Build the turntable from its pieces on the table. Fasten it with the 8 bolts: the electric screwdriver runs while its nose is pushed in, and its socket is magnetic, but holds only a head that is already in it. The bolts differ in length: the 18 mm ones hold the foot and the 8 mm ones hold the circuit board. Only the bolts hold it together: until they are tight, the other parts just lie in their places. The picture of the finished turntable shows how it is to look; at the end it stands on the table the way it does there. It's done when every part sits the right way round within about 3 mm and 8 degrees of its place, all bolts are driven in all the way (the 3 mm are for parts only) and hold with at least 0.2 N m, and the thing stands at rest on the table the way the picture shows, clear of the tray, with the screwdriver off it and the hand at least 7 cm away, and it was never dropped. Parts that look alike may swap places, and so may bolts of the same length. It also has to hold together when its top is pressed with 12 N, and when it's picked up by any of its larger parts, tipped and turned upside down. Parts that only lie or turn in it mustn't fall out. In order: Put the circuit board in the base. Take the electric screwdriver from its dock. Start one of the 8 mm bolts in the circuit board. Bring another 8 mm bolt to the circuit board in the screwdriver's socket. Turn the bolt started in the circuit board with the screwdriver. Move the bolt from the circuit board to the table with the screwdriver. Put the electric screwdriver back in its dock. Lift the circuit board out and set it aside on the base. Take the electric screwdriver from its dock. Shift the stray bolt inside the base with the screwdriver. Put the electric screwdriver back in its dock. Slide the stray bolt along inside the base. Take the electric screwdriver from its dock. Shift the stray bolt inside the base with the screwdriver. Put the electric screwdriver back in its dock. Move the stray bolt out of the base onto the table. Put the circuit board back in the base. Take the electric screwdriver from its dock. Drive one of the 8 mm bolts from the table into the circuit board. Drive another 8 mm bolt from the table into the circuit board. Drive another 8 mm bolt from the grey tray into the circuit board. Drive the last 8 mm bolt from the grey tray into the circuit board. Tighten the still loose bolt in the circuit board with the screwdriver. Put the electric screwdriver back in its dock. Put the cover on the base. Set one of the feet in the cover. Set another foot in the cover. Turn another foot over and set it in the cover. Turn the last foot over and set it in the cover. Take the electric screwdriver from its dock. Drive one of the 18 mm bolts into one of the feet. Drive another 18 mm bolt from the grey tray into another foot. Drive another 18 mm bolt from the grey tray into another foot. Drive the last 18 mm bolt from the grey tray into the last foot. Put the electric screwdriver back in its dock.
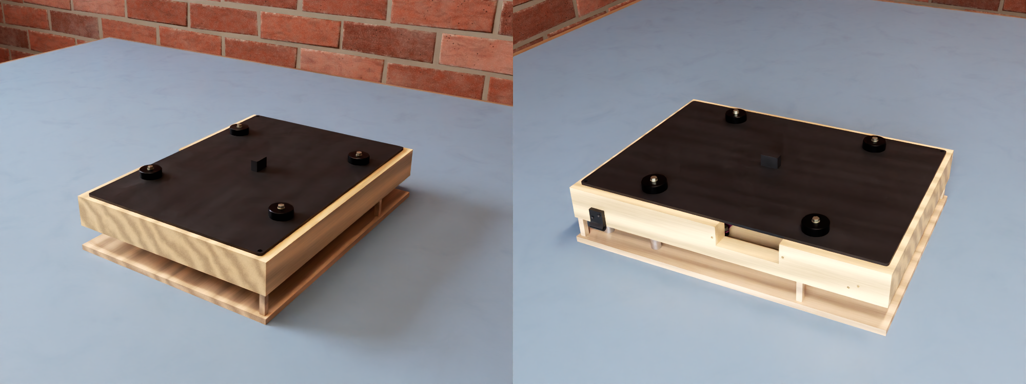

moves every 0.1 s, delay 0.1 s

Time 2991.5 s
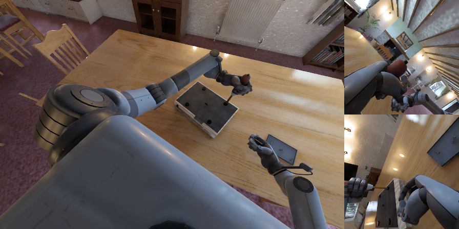C562 R590634290426497568555556562000t517539607i524550609m506544572r487541565e576599162 L580601329511500401401502489000t538443605i524464571m506465570r488469565e480596321 E535562

hold
hold
L500504499
hold
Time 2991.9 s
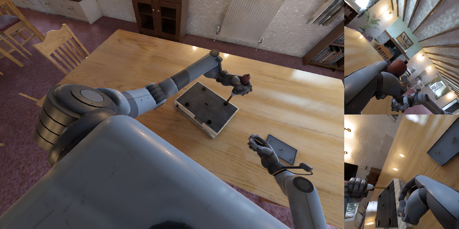C562 R590634290426497568555556562000t517539607i524550609m506544572r487541565e576599162 L580601328511500401401502489000t538443605i524464571m506465570r488469565e480597320 E535562

hold
hold
hold
hold
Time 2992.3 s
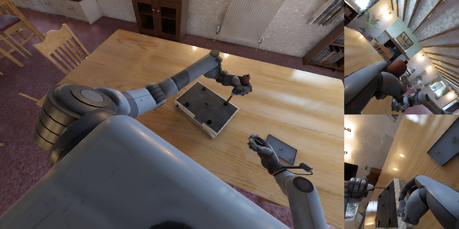C562 R590634290426497568555556562000t517539607i524550609m506544572r487541565e576599162 L580601328511500401401502489000t538443605i524464571m506465570r488469565e480597320 E535562

L500504500
hold
hold
hold
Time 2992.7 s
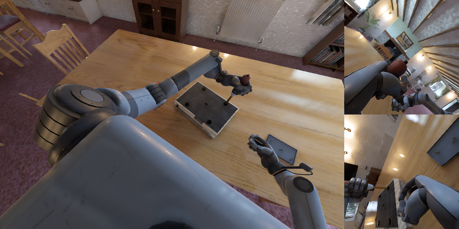C562 R590634290426497568555556562000t517539607i524550609m506544572r487541565e576599162 L580602328511500401401502489000t538443605i524464571m506465570r488469565e480597320 E535562

hold
hold
L500504500
hold
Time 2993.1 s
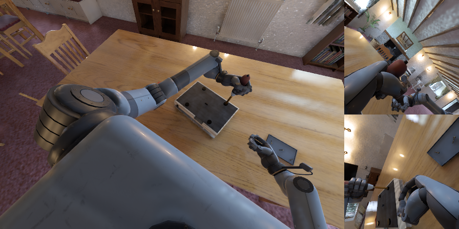C562 R590634290426497568555556562000t517539607i524550609m506544572r487541565e576599162 L580602328511500401401502489000t538443605i524464571m506465570r488469565e480597320 E535562

hold
hold
hold
hold
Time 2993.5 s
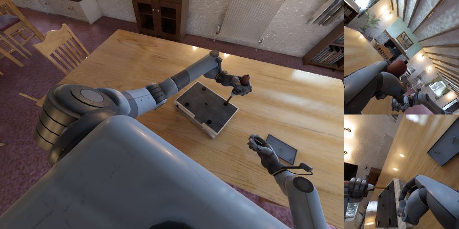C562 R590634290426497568555556562000t517539607i524550609m506544572r487541565e576599162 L580602328511500401401502490000t538443605i524464571m506465570r488469565e480596320 E535562

hold
Lr499489491
hold
hold
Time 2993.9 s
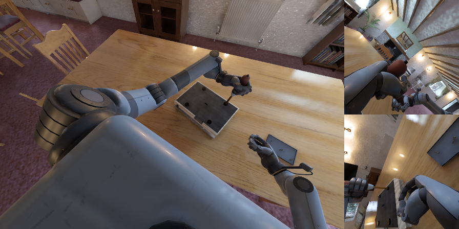C562 R590634290426497568555556562000t517539607i524550609m506544572r487541565e576599162 L580602328511500401401502489000t538443605i524464571m506465570r488468565e480597320 E535562

L500504499r499490490
Li501491485
hold
hold
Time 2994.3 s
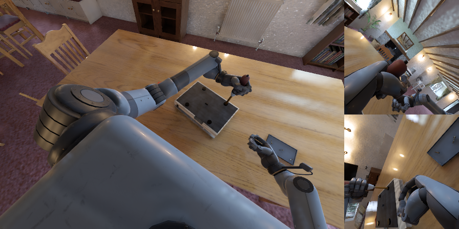C562 R590634290426497568555556562000t517539607i524550609m506544572r487541565e576599162 L580602329512500401401502488000t538443605i524463571m506464571r488468566e480597320 E535562

hold
Lr499490489e532516463
hold
hold
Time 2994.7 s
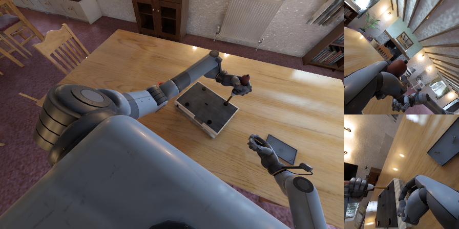C562 R590634290426497568555556562000t517539607i524550609m506544572r487541565e577599162 L581602328511500401401502489000t538443605i524464571m506464571r488468565e487601311 E535562

hold
hold
Lm500493486
hold
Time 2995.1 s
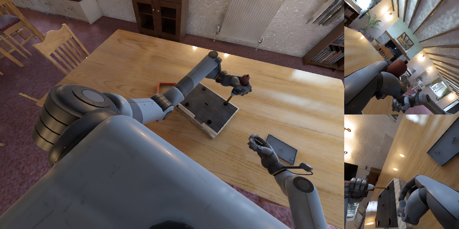C562 R590634290426497568555556562000t517539607i524550609m506544572r487541565e576599162 L580602329512500401401502488000t538443605i524463571m506464571r488468565e487601311 E535562

hold
hold
hold
hold
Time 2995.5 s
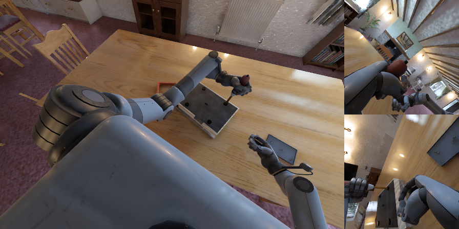C562 R590634290426497568555556562000t517539607i524550609m506544572r487541565e576599162 L580602328511500401401502489000t538443605i524464571m506465570r488469565e487601311 E535562

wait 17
Li501491484
hold
hold
hold
hold
hold
Li501491485
Lm500492487
hold
hold
hold
hold
hold
Lr499490490
hold
hold
hold
hold
hold
hold
Rt500499500i500502500m500500501r500500501 L500502500
Rt500496500i501507500m500500502 L500501500e498499503
Rt500494500i501510500m500500502r500500502 L500499501
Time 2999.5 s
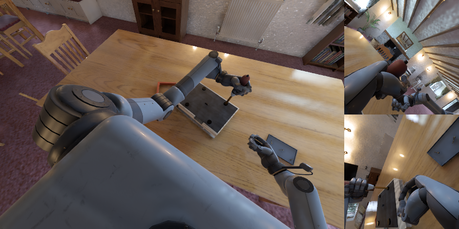C562 R590634290426497568555556562000t517538607i524551609m506544573r487540565e576599162 L580602328510500401401502490000t538443605i524464571m506465570r488469565e487601312 E535562

L499496502e496498505
Rm500500501 L499493502
L499488501e495498506
R502500499499497498500 L499479500e492497509
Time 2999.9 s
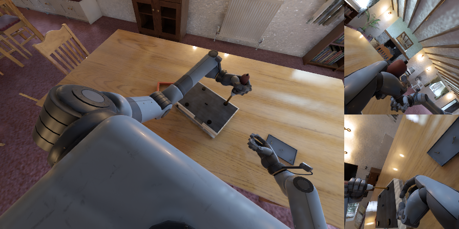C562 R590634290426497568555556562002t517533607i525560609m506544575r487540567e576599162 L580601329510499401401501490000t538443605i524464571m506465570r488469565e485600313 E535562

R506501499498494496500 L499475500e490496511
R512503501496489492500 L500474499m500492488e490495511
R518504503493483487500 L500474499
R522505504493480484500 L501479500
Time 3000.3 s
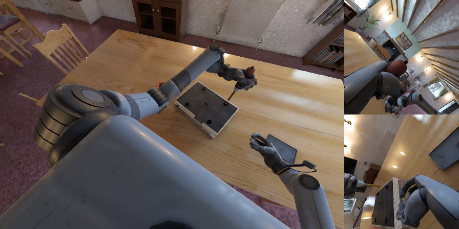C562 R594635290418508557551554566003t517533607i525560609m506544575r487541567e585597167 L580589329510498401401502490000t538443605i524464571m506465570r488469565e481598318 E535562

R524506504494478482500 L501486500
R524506504495477481500 L500493500
R524506504496477480500
R523506503498477480500
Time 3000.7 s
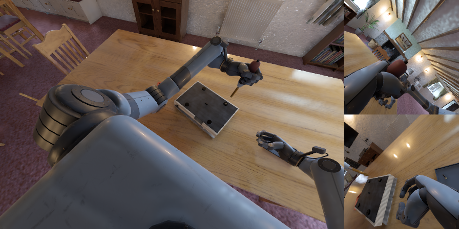C562 R603639291410535526541547578003t517533607i525560609m506544575r487541567e599593181 L580584329510498401401501490000t538443605i524464571m506465570r488469565e481598318 E535562

R522505502500478480500
R521505502502478480500 L500499499
R522505502504477480500
R522505503506477481500
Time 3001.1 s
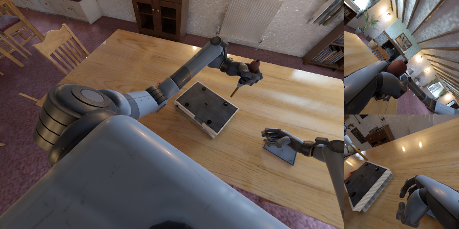C562 R614643291421561497524536590003t517533607i525560609m506544575r487541567e606590193 L580584329510498401401501490000t538443605i524464571m506465570r488469565e481598318 E535562

R521505503507477481500
R520505502509477482500
R519506501510478483500
R519508501511478484500
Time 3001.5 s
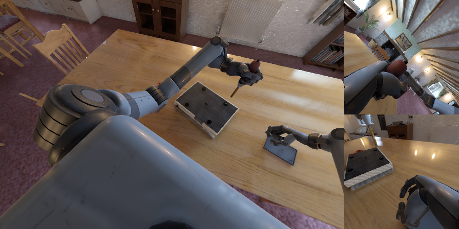C562 R624646291445582482498521598003t517533607i525560609m506544575r487541567e609588200 L580584329510498401401501490000t538443605i524464571m506465570r488469565e481598318 E535562

R520508501513477485500
R519508500513479487500
R517507499513481489500
R513505499510485492500
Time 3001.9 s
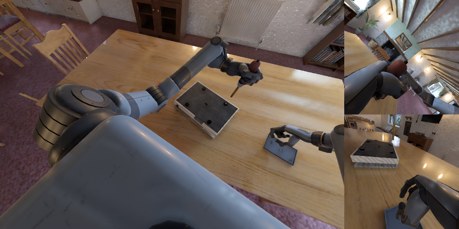C562 R634651291469594485469505595003t517533607i525560609m506544575r487541567e609588205 L580584329510498401401501490000t538443605i524464571m506465570r488469565e481598318 E535562

R508502499506491495500 Lm500492487
R504500499503496498500
hold
hold
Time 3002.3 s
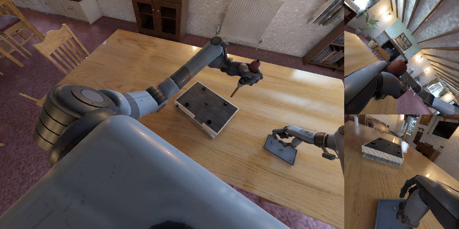C562 R637652291477597490458500591003t517533607i525560609m506544575r487541567e609588206 L580584329510498401401501490000t538443605i524464571m506465570r488469565e481598318 E535562

R499500500
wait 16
R500500500
R499504500500499499500
R499508499500497499500
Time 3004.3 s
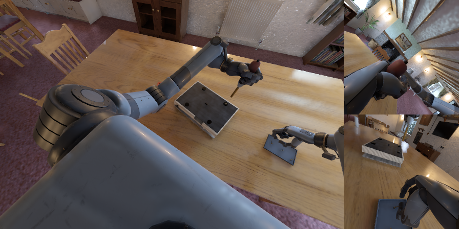C562 R637653291477597490458500591003t517533607i525560609m506544575r487541567e609588206 L580584329510498401401501490000t538443605i524464571m506465570r488469565e481598318 E535562

R500513499500496500500
R500516499500495500500
R499515499500496500500
R499512499
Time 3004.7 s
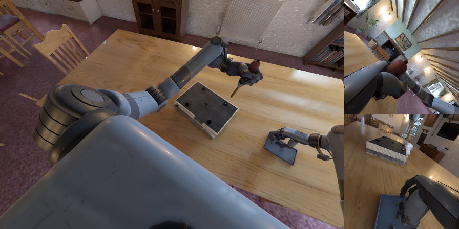C562 R637659291478597488452500588003t517533607i525560609m506544575r487541567e608590211 L580584329510498401401501490000t538443605i524464571m506465570r488469565e481598318 E535562

R500508499
R500506499 Li501490486
R500504500
R500503500
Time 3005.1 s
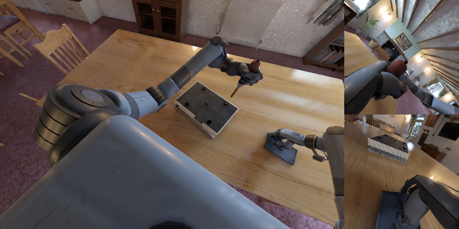C562 R637662291478597488452500588003t517533607i525560608m506544575r487541567e608590212 L580584329510498401401501490000t538443605i524464571m506465570r488468565e481598318 E535562

R500502500
Rt500499501i500501501
hold
R500502499500500500500i500502501
hold
Ri500502501
Rt499499501
hold
Rt499499502
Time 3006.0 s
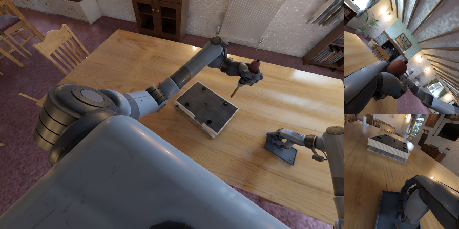C562 R638662291478597489452499588002t518533607i525560609m506544575r487541567e608590212 L580584329510498401401502490000t538443605i524464571m506465570r488468565e481598318 E535562

Ri500502502
Rt499498502 Li501491485
Rt500501501i500498501
Rt500504500i500495500
Ri500494500
Rt500504500i500494499
Ri499494499
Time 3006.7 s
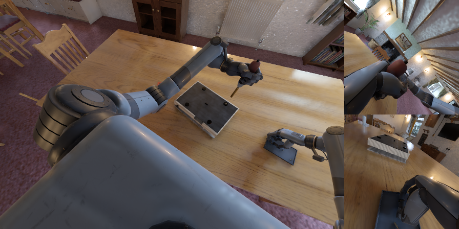C562 R637662291478597489452499588000t518536607i525556610m506544575r487541567e608590212 L580584329510498401401502490000t538443605i524464571m506465570r488469565e481598318 E535562

R500500499t500503500
R500498499t500503500
R499496499t500501500i500499500
R499494499t500501499i500498498m500500499r500500499
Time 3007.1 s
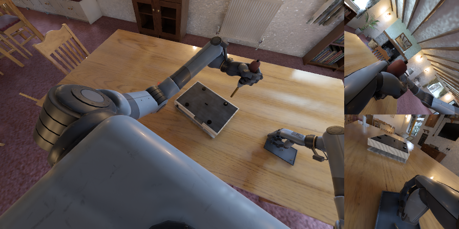C562 R637662291478597488452499588000t518539608i524551609m506544575r487541567e608590212 L580584329510498401401501490000t538443605i524464571m506465570r488469565e481598318 E535562

Ri500497498m500500497r500500497
Rt500502499i500496498
Rm500500497r500500497
Rm500500497r500500497
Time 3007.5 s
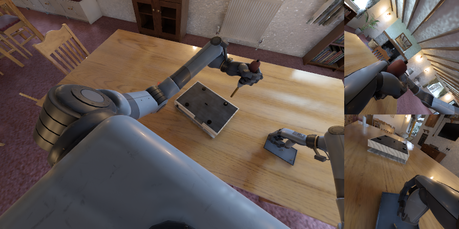C562 R637660291478597488452499588000t517539607i524551609m506544573r487541564e608590211 L580584329510498401401502490000t538443605i524464571m506465570r488469565e481598318 E535562

Rm500500497r500500497
Rm500500497
Rm500500497r500501498
hold
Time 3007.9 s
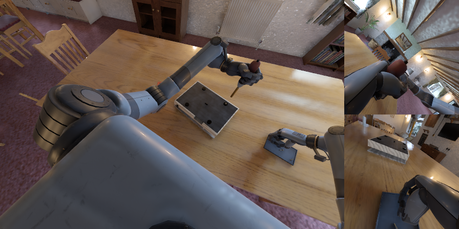C562 R637660291478597488452499588000t517539607i524550609m506544569r487541561e608590211 L580584329510498401401501490000t538443605i524464571m506465570r488469565e481598318 E535562

hold
Rt501502499
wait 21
Rt502502499
hold
hold
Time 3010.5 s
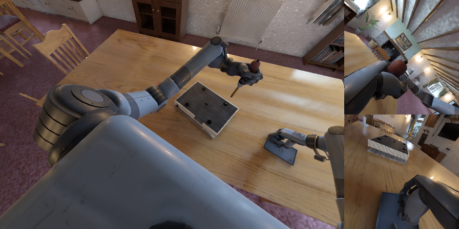C562 R637660291478597488452499588000t517539607i524550609m506544567r487542560e608590211 L580584329510498401401501490000t538443605i524464571m506465570r488469565e481598318 E535562

hold
Ri500497497
hold
hold
hold
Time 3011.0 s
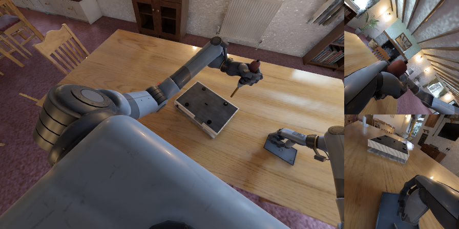C562 R637660291478597488452499588000t518539607i524550609m506544567r487542560e608590211 L580584329510498401401501490000t538443605i524464571m506465570r488469565e481598318 E535562

Ri500496498
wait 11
R500497499
R500492499
R499487500499501500500
R497483500497503502500
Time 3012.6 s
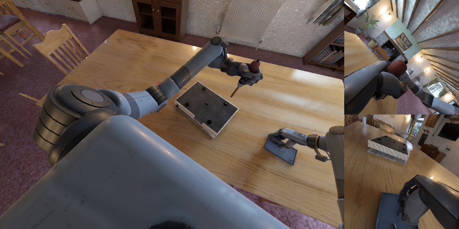C562 R637658291478597488452500588000t517538607i524550609m506544567r487542560e609589210 L580584329510498401401501490000t538443605i524464571m506465570r488469565e481598318 E535562

R492482501494506505500e505493495
R486484501489511509500
R483488501486515512500
R479493502484517514500
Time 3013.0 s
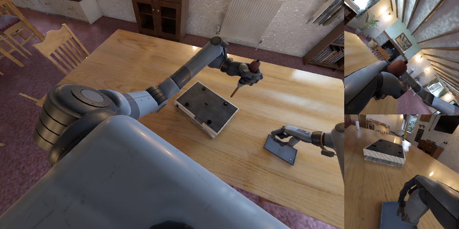C562 R632651291467592480463507593000t518538607i524550609m506544567r487542560e610587208 L580584329510498401401501490000t538443605i524464571m506465570r488469565e481598318 E535562

R477495502484518516500 Lm500493486
R477495502485519518500
R478495500487519519500 L500498497
R479495499488519520500 L501496492
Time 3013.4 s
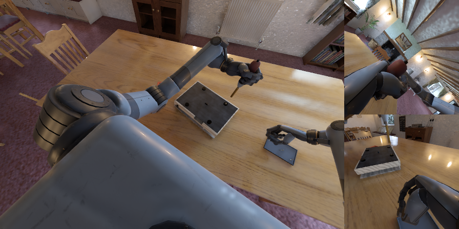C562 R623648291442577473483522596000t518538607i524550609m506544567r487542560e609588208 L580584329510498401401501490000t538443605i524464571m506465570r488469565e481598318 E535562

R479494498489519521500 L503493482
R478495497491519521500 L505489471
R478495497493518522500 L507485463e491509494
R477495497495518523500 L507483457e487506499
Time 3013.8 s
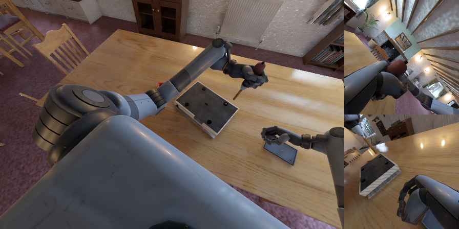C562 R611644291413546485504537593000t518538607i524550609m506544567r487542560e605593201 L582581319510498401401501490000t538443605i524464571m506465570r488469565e479602315 E535562

R476496498496519523500 L508482455m500492487
R475496499497519523500e483511473 L509484455
R474496498499519524500 L509484455
R474496498501519524500 L508483455
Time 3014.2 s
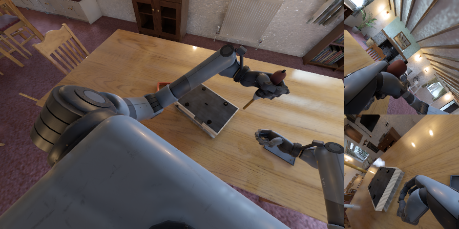C562 R601641292402517507514545588000t518538607i524550609m506544567r487542560e600597193 L586574302510498401401501490000t538443605i524464571m506465570r488469565e477604313 E535562

R474495498502519523500 L507482458e498498504
R475495498503517520500 L506483461e499494509
R480497498504514516500 L505487469
R487499498503510512500 L504491478500500501500
